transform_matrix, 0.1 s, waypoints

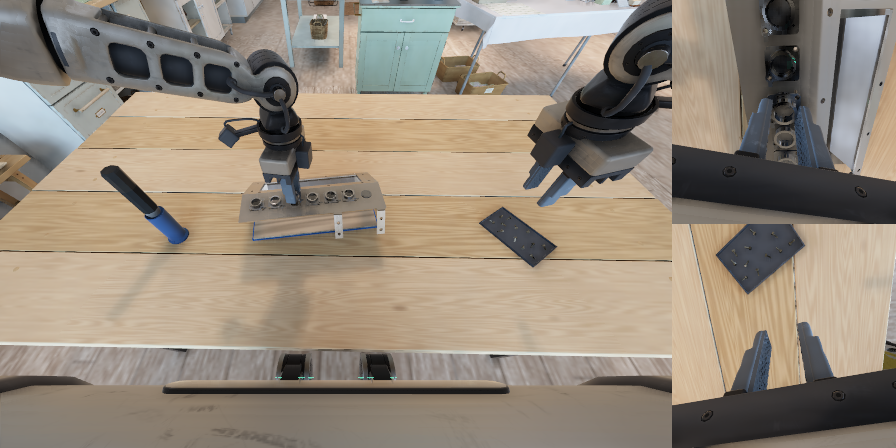R 370 -334 213, 3 -21 -98, -99 -13 0, 28. L 439 90 136, -4 1 -100, 99 -14 -4, 24. Base. Head 0 55. Camera 112 0 486, 57 0 -82, 0 -100 0
right matrix: 0.127 -0.991 0.031 0.370 -0.969 -0.131 -0.210 -0.334 0.212 -0.003 -0.977 0.213; gripper: 0.028
left matrix: 0.144 0.989 -0.036 0.439 0.990 -0.143 0.009 0.090 0.003 -0.037 -0.999 0.136; gripper: 0.024
base: 0.000 0.000 0.000
head: 0.000 0.961

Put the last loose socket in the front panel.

right matrix: 0.127 -0.991 0.031 0.370 -0.969 -0.131 -0.210 -0.334 0.213 -0.003 -0.977 0.212
left matrix: 0.142 0.989 -0.029 0.439 0.990 -0.142 0.007 0.090 0.003 -0.030 -1.000 0.132; gripper: 0.000
base: 0.000 0.000 0.001
head: -0.003 0.954
